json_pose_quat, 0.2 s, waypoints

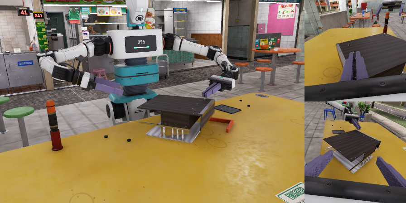R 488 -264 238, 20 91 -36, 98 -21 0, 128. L 592 148 177, 30 -92 -25, -94 -33 7, 6. Base. Camera 1543 -577 500, -87 40 -29, 42 91 -4
{"right": {"position": [0.488, -0.264, 0.238], "rotation": [0.354, -0.641, -0.518, -0.442], "gripper": 0.128}, "left": {"position": [0.592, 0.148, 0.177], "rotation": [0.377, 0.655, -0.442, 0.484], "gripper": 0.006}, "base": [0.000, 0.000, 0.000]}

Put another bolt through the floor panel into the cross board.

{"left": {"position": [0.581, 0.141, 0.175], "rotation": [0.384, 0.651, -0.448, 0.479], "gripper": 0.000}}
